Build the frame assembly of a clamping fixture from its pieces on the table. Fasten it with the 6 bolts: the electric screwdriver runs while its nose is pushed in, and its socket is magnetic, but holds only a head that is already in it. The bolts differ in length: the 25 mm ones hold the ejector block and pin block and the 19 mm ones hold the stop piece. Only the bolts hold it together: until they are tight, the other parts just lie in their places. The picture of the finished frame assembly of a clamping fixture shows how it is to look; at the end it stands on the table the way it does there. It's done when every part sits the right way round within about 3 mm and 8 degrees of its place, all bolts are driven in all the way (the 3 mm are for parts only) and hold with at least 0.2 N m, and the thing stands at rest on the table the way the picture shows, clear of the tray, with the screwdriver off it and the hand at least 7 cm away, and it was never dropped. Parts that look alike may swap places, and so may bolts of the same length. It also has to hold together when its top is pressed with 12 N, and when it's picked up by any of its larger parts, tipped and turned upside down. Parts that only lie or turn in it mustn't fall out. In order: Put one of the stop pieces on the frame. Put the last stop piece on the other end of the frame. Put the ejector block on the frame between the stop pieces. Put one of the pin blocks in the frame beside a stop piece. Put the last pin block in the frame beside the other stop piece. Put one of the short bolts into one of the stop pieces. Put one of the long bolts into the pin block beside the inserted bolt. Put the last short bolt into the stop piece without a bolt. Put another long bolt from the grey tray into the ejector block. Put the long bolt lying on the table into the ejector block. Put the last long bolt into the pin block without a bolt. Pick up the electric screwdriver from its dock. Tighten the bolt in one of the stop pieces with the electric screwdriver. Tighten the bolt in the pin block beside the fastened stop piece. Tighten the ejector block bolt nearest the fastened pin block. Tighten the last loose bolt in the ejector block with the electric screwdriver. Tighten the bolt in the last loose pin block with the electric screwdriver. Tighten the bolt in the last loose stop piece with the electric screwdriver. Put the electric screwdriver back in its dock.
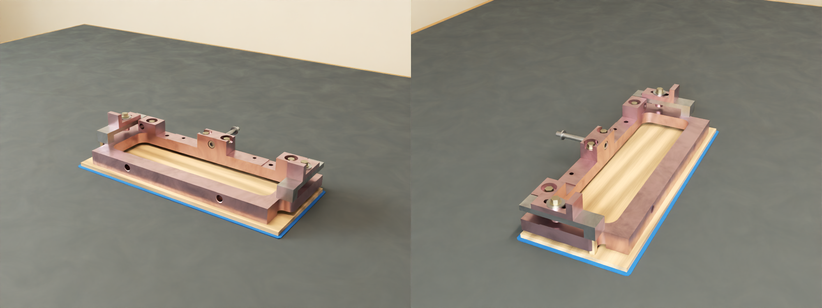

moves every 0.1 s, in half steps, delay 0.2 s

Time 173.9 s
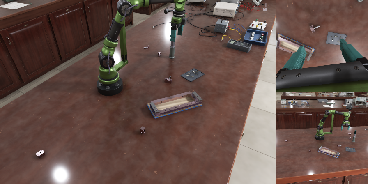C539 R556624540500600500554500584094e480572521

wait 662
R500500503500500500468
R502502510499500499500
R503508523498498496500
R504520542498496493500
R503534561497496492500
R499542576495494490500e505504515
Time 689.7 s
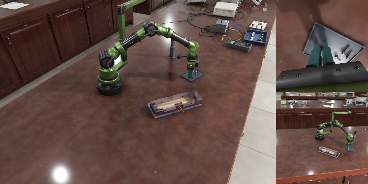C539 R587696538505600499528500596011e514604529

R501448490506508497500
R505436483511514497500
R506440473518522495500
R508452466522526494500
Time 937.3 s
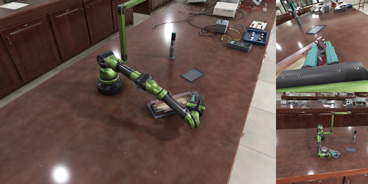C539 R580682467532513594595503468024e504645457

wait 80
R500494500
R500482500500500500530
R503462503499500499500
R506438508496500496500
R512426522490498488500
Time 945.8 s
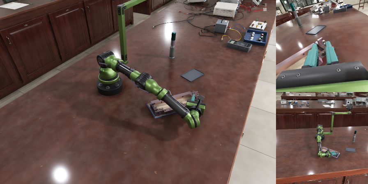C539 R580680467532513594595503468023e503641457

R517424538484496479500
R518434550478494474500
R519446553477492472500
R519456556477492472500
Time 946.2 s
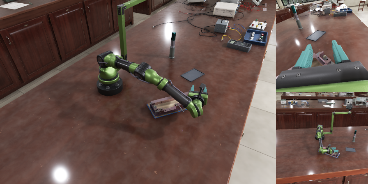C539 R583664474532518593595489470053e502623459

R519464556477492472500
R517468555477490472500
R516472556477488472500e496460521
R516474556477488472500
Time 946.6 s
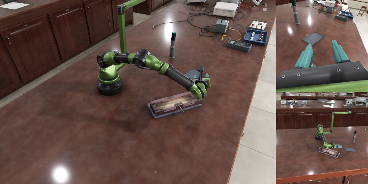C539 R586656484531527591592468478053e502613464

R514476555477488472500
R513478553477488472500
R511480555477486475500
R510482559477486475500
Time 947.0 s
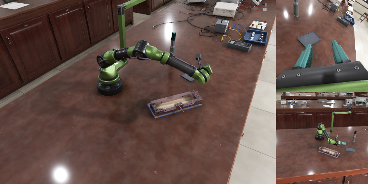C539 R590649498530538587583444496053e501603471

R507484559477486475500
R507486559478484474500
R506488561477482475500
R505488562477482475500
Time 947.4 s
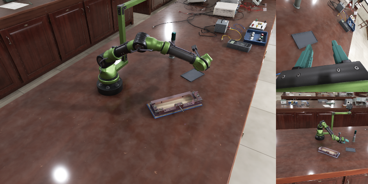C539 R592646509529546584572432513053e501598476

R503488564478482477500
R502488559478480477500
R500488558478480477500
R500490558477480478500
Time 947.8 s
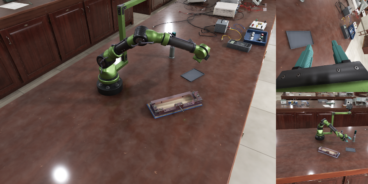C539 R593643524527556578553423536053e501592484

R499492559477478478500
R499494559478478479500
R498494561478478479500
R493494560478478479500
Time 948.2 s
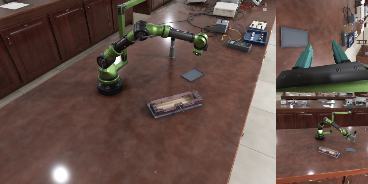C539 R593641537525565572532424557053e502589492

R489494561480476481500
R488492560480474481500
R488494560480474481500
R486496558478474482500
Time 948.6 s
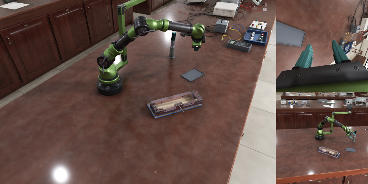C539 R591640551523572565510431572053e502587499

R483494558480474484500
R483494558480474484500
R483496558480472484500
R483496558481472485500
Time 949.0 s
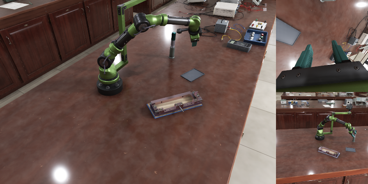C539 R588639562522578559489442581053e502586505

R483498558480472486500
R481498561480470486500
R478500561481470488500
R475500559481470488500
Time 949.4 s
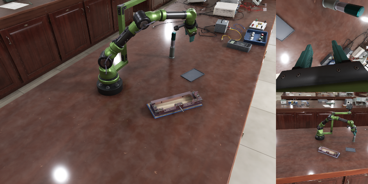C539 R584638575519584551465457584053e502586514

R475500556481470488500
R473500555483470489500
R472500556481468491500
R469502556481468491500
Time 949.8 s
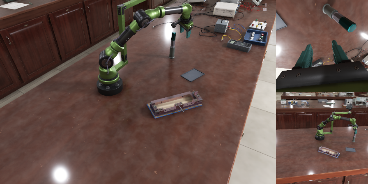C539 R579638587517589542443474578053e503587523

R468502555483468492500
R470502552484468493500
R472502550484468493500
R473504543484472493500
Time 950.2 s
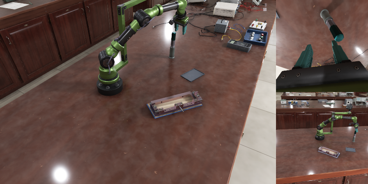C539 R572639599514593533425488565053e503591533

R474506536487478496500e502522532
R480506527491484497500
R488506519496488499500
R495502511
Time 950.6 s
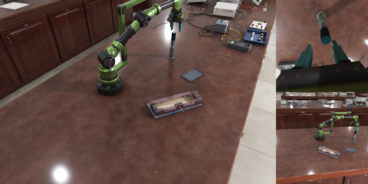C539 R566639609512596525412498548053e503595542

hold
hold
hold
hold
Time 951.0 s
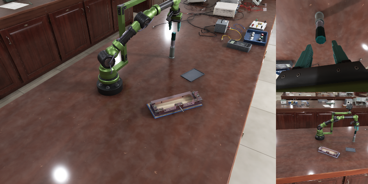C539 R565640612511596524410499544053e504597544

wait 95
R500504500e506506497
R501512499
R501526499499502499500
R501538501e510504487
R501552501500502500500
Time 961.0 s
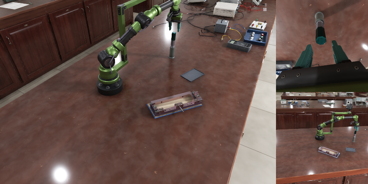C539 R565641612511596524410499544053e504597543

R501562501
R501558501
R499548501
R500536500
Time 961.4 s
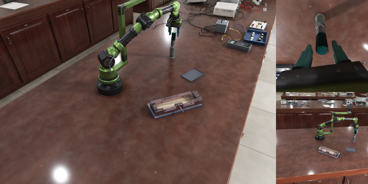C539 R565654612512597523411500545053e507599540

R500524500
R501516499
R500512500
R500510500
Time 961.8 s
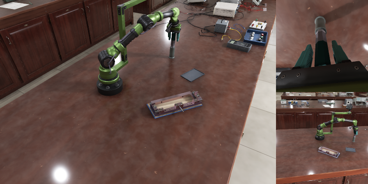C539 R565661612512596524411500545053e508600540

hold
hold
R500500500500500500460
R500500500500500500460
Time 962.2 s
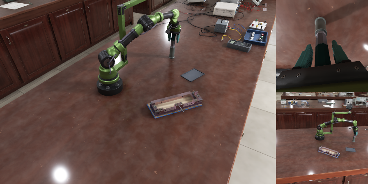C539 R565662612512596524411500545053e508600539

R500500500500500500460
R500500500500500500460
R500500500500500500467
hold
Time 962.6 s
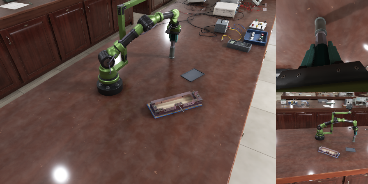C539 R565662612511597524411500545034e508600539

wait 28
R500498500
R500488500
R499476499
R499452499
R499430499
R500410500
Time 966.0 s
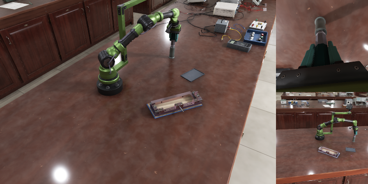C539 R565659612511597523411499545034e507599540

R499404501
R500408492
R501418476
R501432446
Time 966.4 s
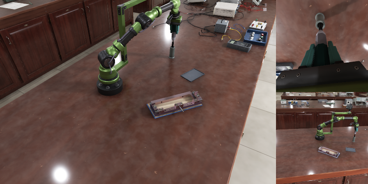C539 R565643612511597524411499545034e505598543

R499448419
R501462402
R506472398
R507480397e482464426
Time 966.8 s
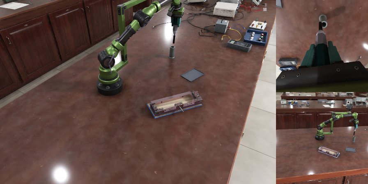C539 R565627598512596524411500545034e501588533

R505488395
R504496399
R503500404
R504502402
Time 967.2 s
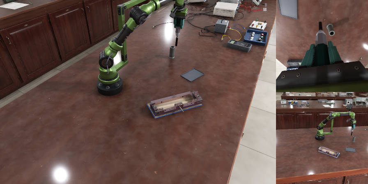C539 R566624579512596524411500545034e497582520

R506502398
R508506398
R514508401
R516508402
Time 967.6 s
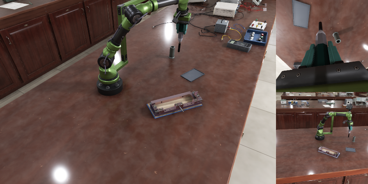C539 R567624557512596524411500545034e491577509

R516508402
R516512405
R516516408499502501500
R519518408
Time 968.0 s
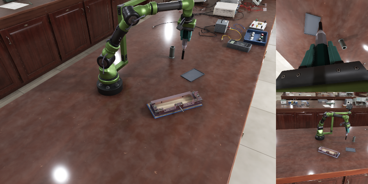C539 R571626533512596524411500545034e489577500

R523518406
R526518406
R524518407
R523518412
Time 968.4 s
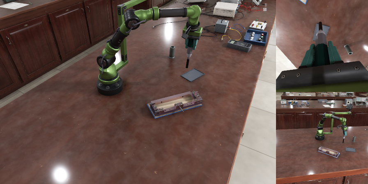C539 R575631513511597524411499545034e492581493

R523518412
R521520410
R519522413
R516522427
